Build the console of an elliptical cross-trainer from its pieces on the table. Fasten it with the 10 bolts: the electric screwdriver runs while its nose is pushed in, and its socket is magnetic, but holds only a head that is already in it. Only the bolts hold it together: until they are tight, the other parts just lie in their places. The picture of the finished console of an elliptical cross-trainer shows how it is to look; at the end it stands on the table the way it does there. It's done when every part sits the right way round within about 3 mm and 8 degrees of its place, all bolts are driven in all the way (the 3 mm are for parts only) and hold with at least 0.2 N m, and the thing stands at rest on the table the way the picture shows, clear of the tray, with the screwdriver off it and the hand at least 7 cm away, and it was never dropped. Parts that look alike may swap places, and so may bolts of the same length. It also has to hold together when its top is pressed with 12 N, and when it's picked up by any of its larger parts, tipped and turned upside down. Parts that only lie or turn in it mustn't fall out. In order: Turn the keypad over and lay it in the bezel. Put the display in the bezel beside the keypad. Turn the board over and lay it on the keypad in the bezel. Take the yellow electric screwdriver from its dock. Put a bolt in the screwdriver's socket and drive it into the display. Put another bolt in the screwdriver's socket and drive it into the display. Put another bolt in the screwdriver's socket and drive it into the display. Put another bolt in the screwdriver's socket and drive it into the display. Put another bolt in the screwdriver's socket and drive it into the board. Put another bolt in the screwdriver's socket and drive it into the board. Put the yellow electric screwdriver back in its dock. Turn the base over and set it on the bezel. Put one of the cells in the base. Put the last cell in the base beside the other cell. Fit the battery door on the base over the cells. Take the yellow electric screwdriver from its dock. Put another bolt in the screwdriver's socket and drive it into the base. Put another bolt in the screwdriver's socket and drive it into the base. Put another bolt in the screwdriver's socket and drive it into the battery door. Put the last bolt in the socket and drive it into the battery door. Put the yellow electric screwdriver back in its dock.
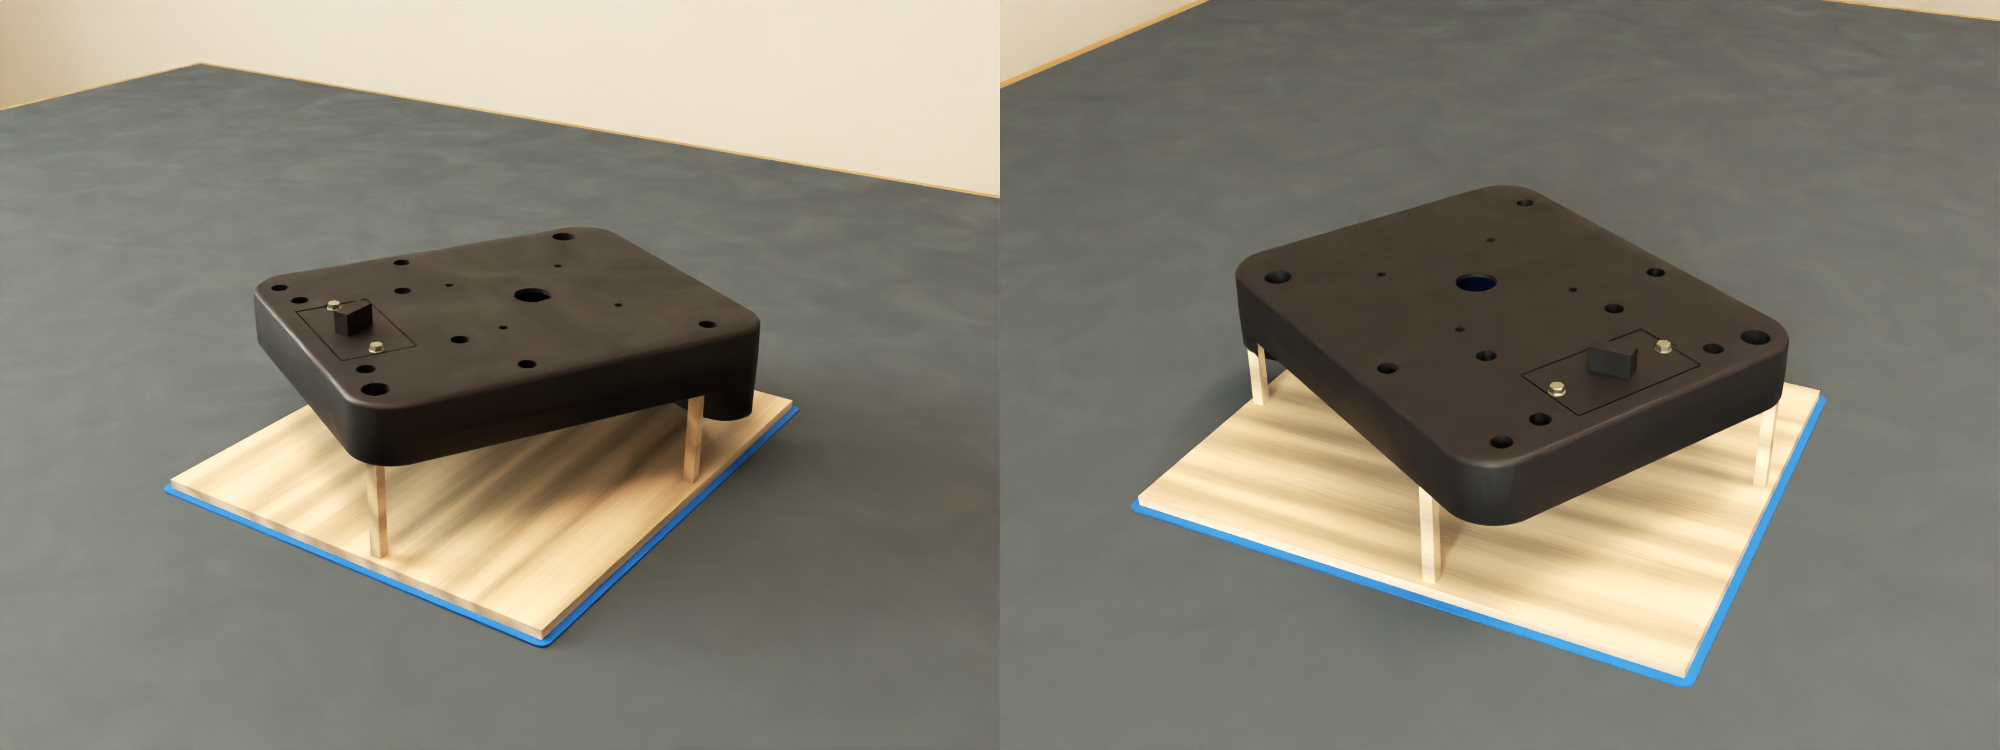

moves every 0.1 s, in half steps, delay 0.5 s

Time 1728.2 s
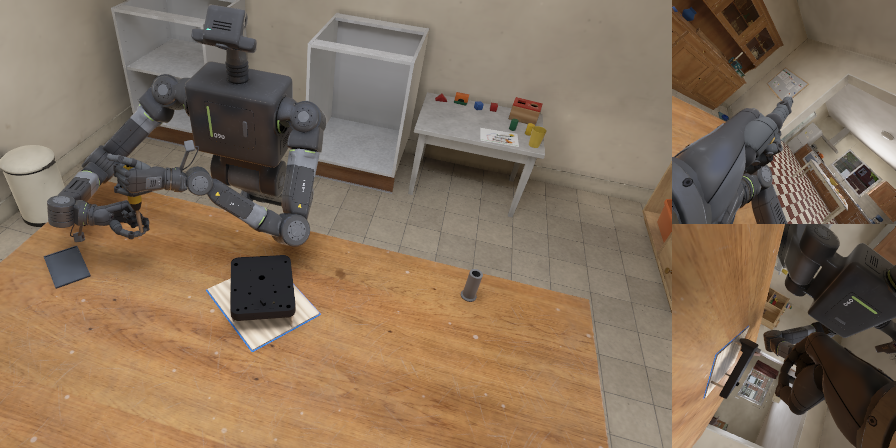C540 R379741517584520449552500586000t517540607i519551608m507545562r490543556l478542551e325738594 L365687524407489536534519592000t566405579i521466565m506470559r489473554l471457571e480746536

R506496500500528500500
R506496500500522500500
R505498503
hold
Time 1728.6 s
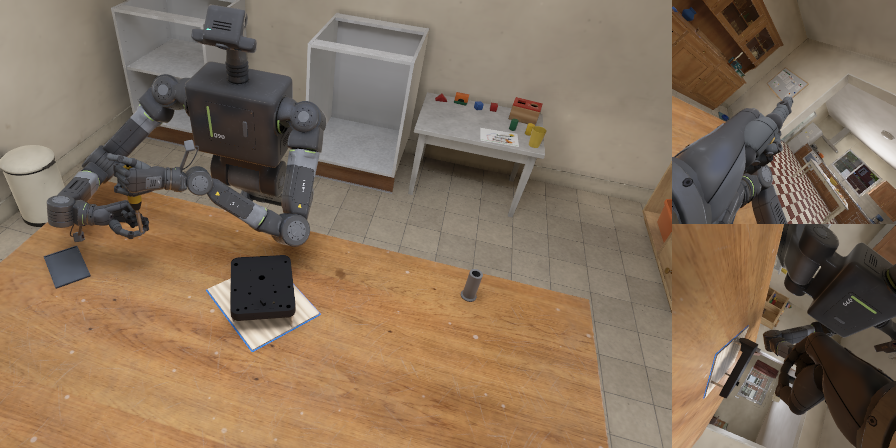C540 R378741516580519444557500582000t517540607i519551608m507545562r490543556l478542551e324739598 L365687524407489536534520592000t566405579i521466565m506470559r489473554l471457571e480746536

R503498503498492501500
R502496501498484501500
R501494502500480500500
R499498502502484501500e497488474
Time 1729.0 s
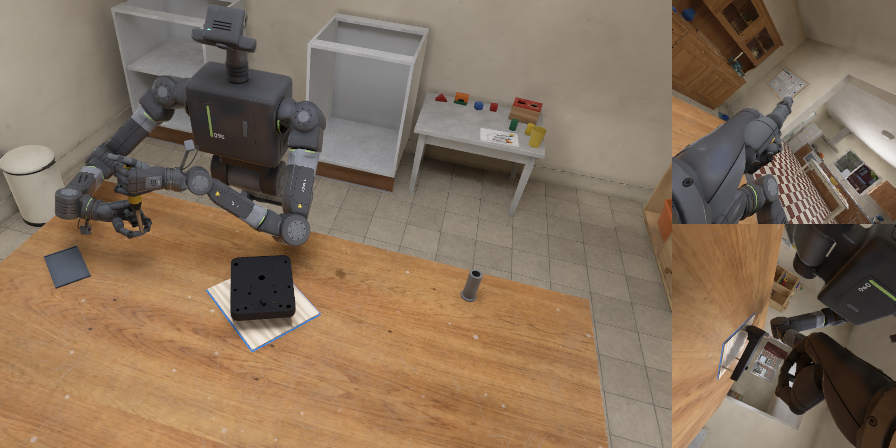C540 R379740516570520431570500571000t517540607i519551608m507545562r490543556l478542551e324741605 L365687524407489536534520592000t566405579i521466565m506470559r489473554l471457571e480746536

R499498502501490502500
R501500502
hold
R502500501500500500500
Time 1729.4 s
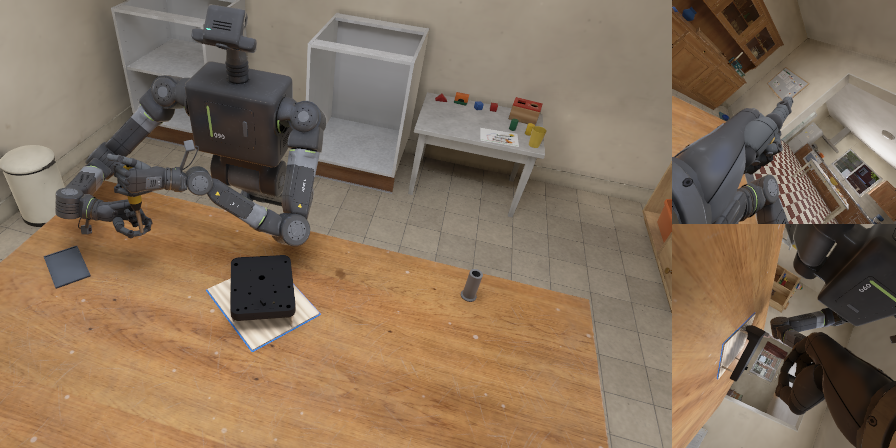C540 R379740516574519435566501575000t517540607i519551608m507545562r490543556l478542551e324741601 L365688524407489536534519592000t566405579i521466565m506470559r489473554l471457571e480746536

hold
hold
hold
hold
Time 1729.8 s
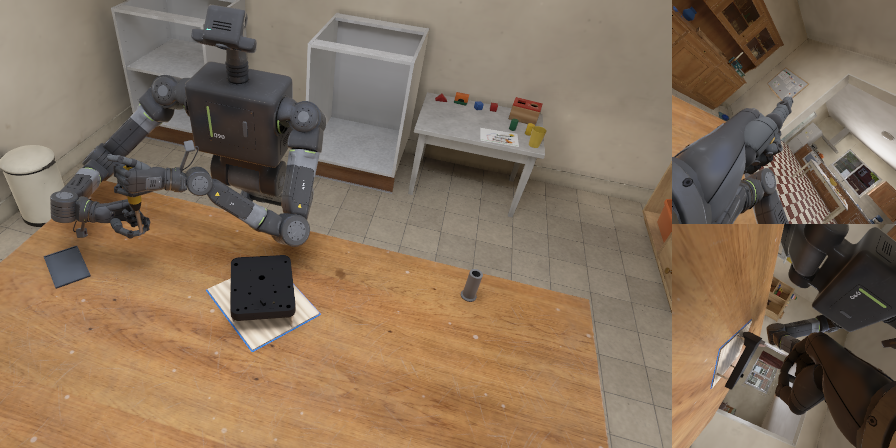C540 R378740516577520440561501579000t517540607i519551608m507545562r490543556l478542551e324739599 L365688524407489536534519592000t566405579i521466565m506470559r489473554l471457571e480746536

hold
hold
hold
hold
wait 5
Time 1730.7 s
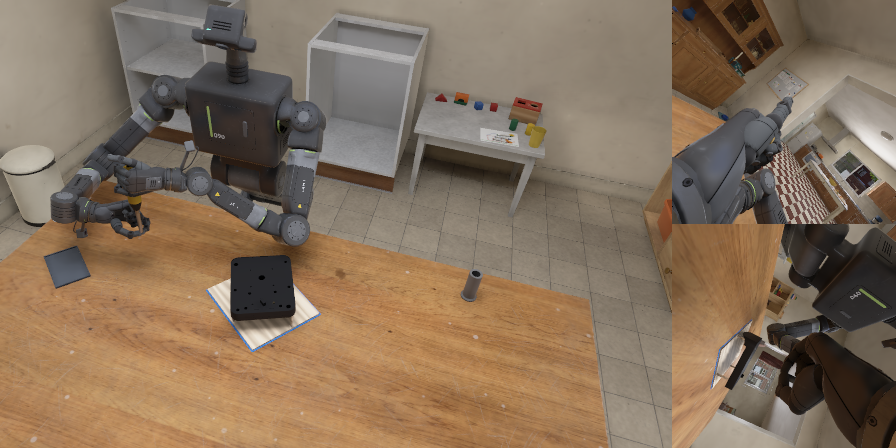C540 R378741516577520440561500579000t517540607i519551608m507545562r490543556l478542551e324739600 L365687524408488536534519592000t566405579i521466565m506470559r489473554l471457571e480746536

hold
hold
hold
hold
hold
hold
hold
hold
hold
hold
hold
hold
Ri504485487
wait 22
Rt502515491
hold
hold
hold
hold
hold
hold
hold
hold
hold
hold
hold
hold
hold
hold
hold
R502496501
Rt501510494i502489491
Rt501503499i501496498
Rt500499500i500501500
Rt500498500i499502500
Rt499498500i499503500
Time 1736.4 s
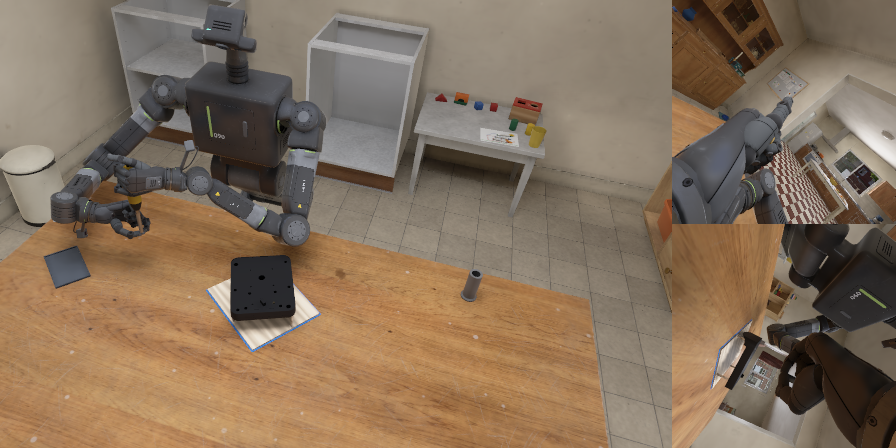C540 R378741516577520440561500579000t517540607i519551608m507545562r490543556l478542551e324739600 L365687524407489536534519592000t566405579i521466565m506470559r489473554l471457571e480746536

Rt500497500i499504500m500500501r500500501l500500501
Rt500493500i499508500m500499506r500500503l500499504
Rt500495500m500498507r500499503l500499503
Rt500498500m500499507r500498507l501498505
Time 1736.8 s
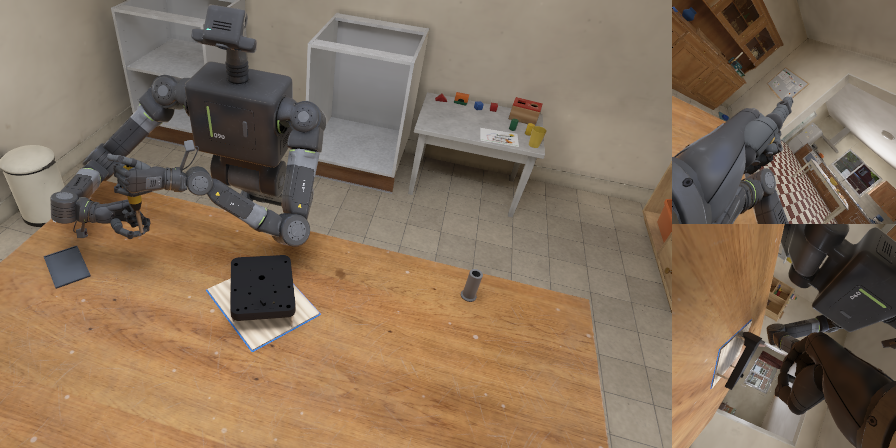C540 R379740516577519440561500579000t518539607i519552608m507545562r490543556l478542551e324739599 L365687524407489536534519592000t566405579i521466565m506470559r489473554l471457571e480746536

Ri500501500m500500506l500500503
Rt500501499r500500504l500500503
Rr500500502l500500502
R503500503r500500502 L502494501
